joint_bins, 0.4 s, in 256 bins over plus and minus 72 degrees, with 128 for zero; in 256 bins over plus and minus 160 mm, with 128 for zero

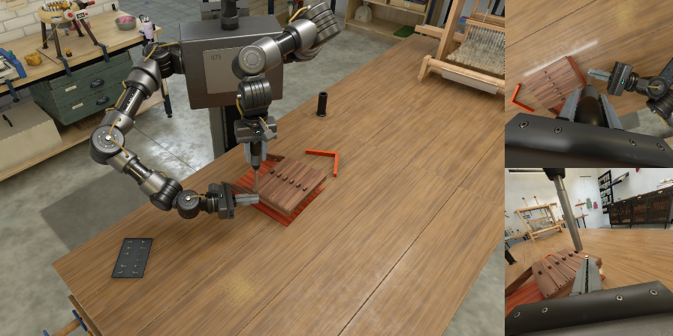R joints 73 32 -114 88 19 33 -109, 540 -9 129, 0 100 -8, 100 0 0, 2. L joints 124 -4 -113 79 -71 38 -8, 534 0 297, -1 0 -100, 0 -100 0, 35. Torso joints 681. Base. Camera 1377 -139 1008, -74 11 -66, 17 98 -3

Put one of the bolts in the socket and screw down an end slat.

128 128 128 128 128 128 128 0 126 128 127 128 129 126 128 57 128 128 128 128
